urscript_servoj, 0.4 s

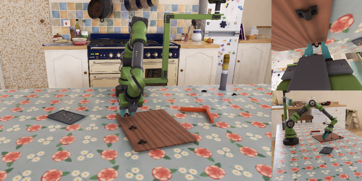R joints -7 47 -12 87 -151 -98 -166, 362 -37 40, -58 -14 -80, 22 -97 0, 31. Camera 1259 -83 433, -95 9 -31, 9 100 1
servoj([-0.1299, 0.8255, -0.2109, 1.5173, -2.6359, -1.7128, -2.8990])
rq_move(170)

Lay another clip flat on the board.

servoj([-0.1288, 0.8060, -0.2147, 1.5660, -2.6565, -1.6743, -2.9194])
rq_move(196)
